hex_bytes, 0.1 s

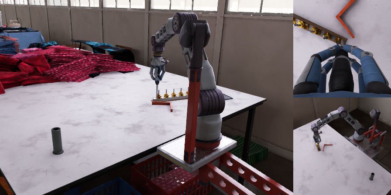R 80 467 1742, 1 100 0, -67 1 -74, 5, tips 19 -11 146, 18 10 145, -18 10 145, -18 -12 146. Base. Camera 635, 1 33 94, 100 -2 0

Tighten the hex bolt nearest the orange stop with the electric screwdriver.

800800800800800800FFF800800800800800800800800800800800800800800800
